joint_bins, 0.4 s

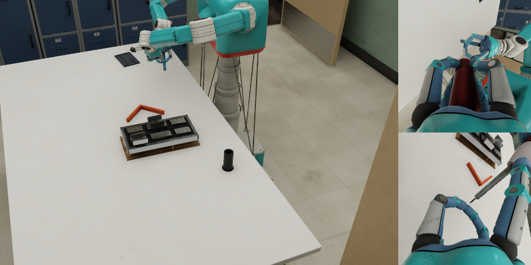R joints 56 39 -75 117 -138 34 -62, 373 43 137, 21 79 -57, 95 -30 -6, 0, tips 0 -4 111, 92 0 112, 0 5 111, -94 0 111. L joints 91 62 -99 99 -29 55 -34, 417 133 236, -29 -66 -69, 59 -69 42, 26, tips 0 21 122, 21 0 122, 0 -19 122, -19 0 122. Torso joints 457. Base. Camera 754 2011 1233, -22 -76 -61, -96 28 1

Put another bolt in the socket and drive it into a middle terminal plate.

127 131 129 131 129 128 129 0 128 126 128 131 128 125 128 131 129 126 128 126 128 130 129 126 129 132 127 23 128 128 128 128 128 128 128 128 128 128 128 128 128 128 128 128
